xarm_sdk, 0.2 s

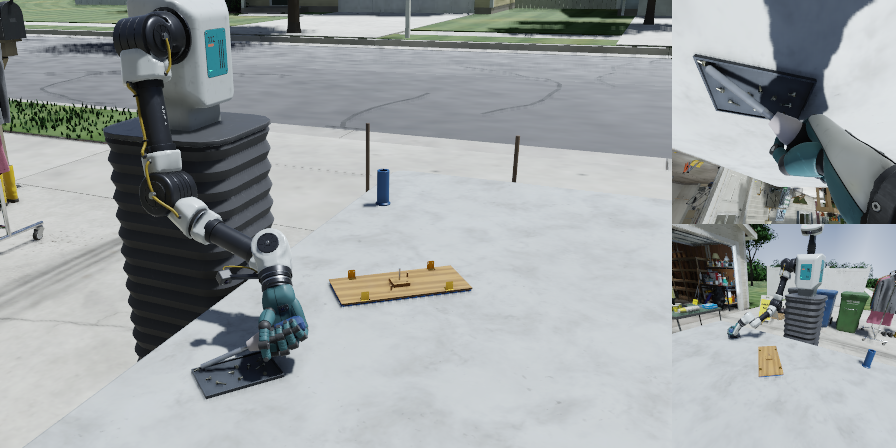R 472 -483 66, 45 -89 -4, 19 14 -97, 0, tips 36 62 103, 20 35 71, 5 34 70, -9 31 65, -22 29 64. Base. Camera 996 -1366 692, -39 85 -35, 91 41 -1
arm.set_servo_cartesian([472.2, -482.6, 66.2, -92.6, 13.7, -154.0])
arm.set_gripper_position(0)
arm.move_thumb(36.0, 62.5, 103.1)
arm.move_index(19.6, 35.4, 70.6)
arm.move_middle(5.4, 33.7, 70.2)
arm.move_ring(-9.0, 30.5, 65.2)
arm.move_little(-21.5, 29.5, 64.0)
base.move(0.0, 0.0, 0.0)

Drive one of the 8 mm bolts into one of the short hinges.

arm.set_servo_cartesian([482.5, -478.5, 71.4, -92.8, 13.8, -154.0])
arm.move_thumb(34.7, 64.9, 101.9)
arm.move_index(19.7, 45.3, 55.6)
arm.move_middle(5.2, 44.4, 60.7)
arm.move_ring(-10.1, 43.5, 54.2)
arm.move_little(-22.1, 38.5, 45.2)
base.move(0.1, 0.0, 0.0)
